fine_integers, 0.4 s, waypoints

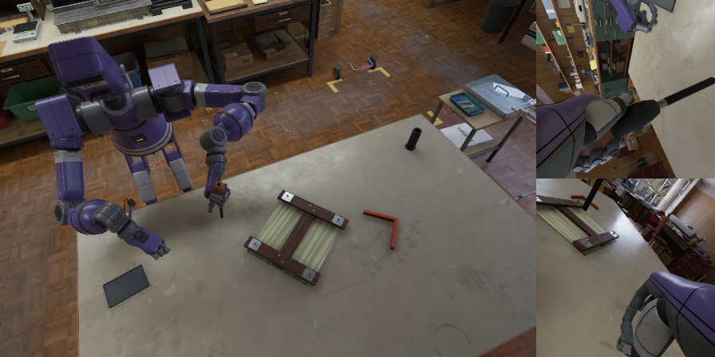R 554 -20 128, 6 2 -100, 72 69 6, 0, tips 18 40 106, 19 53 108, 7 44 64, -10 43 57. L 596 253 307, 77 41 -49, -44 90 7, 0, tips 65 -96 79, 21 -30 72, 5 -26 64, -11 -25 57. Base. Camera 1136 202 1119, -58 19 -79, 37 93 -5
55399,-2043,12774,12098,28479,652,0,1759,4020,10623,1935,5266,10798,681,4442,6417,-1000,4278,5706,59550,25330,30714,-4342,20593,3487,0,6507,-9567,7894,2137,-2951,7165,533,-2559,6417,-1113,-2517,5698,0,0,0

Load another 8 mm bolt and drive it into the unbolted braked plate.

55007,-2556,14939,7413,29345,861,0,1776,4319,10479,1994,4896,10587,680,4451,6420,-997,4239,5643,61815,19129,30761,-3292,21742,2101,0,6428,-9630,7981,2139,-2960,6864,565,-2889,6057,-1163,-2741,5311,-8,11,0
